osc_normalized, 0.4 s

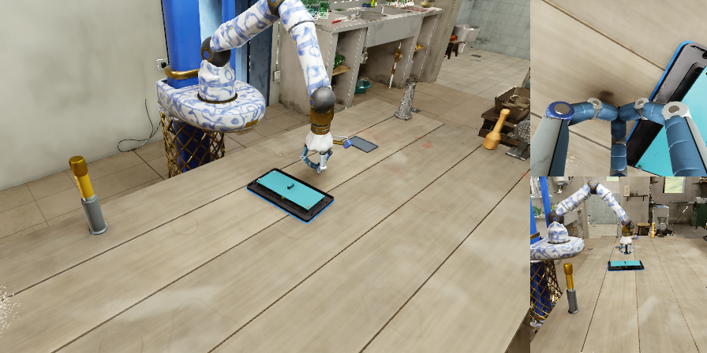R 554 54 50, 0 10 -99, -4 -99 -10, 2, tips 0 -10 132, 8 4 132, -7 4 132. Base. Camera 1141 -741 679, -60 56 -57, 67 75 4

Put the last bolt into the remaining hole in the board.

[0.313, -0.429, 0.072, 0.406, -0.015, -0.001, 0.99, 0.000, 0.000, 0.000, 0.000, 0.000, 0.000, 0.000, 0.000, 0.000, 0.000, 0.000, 0.000]
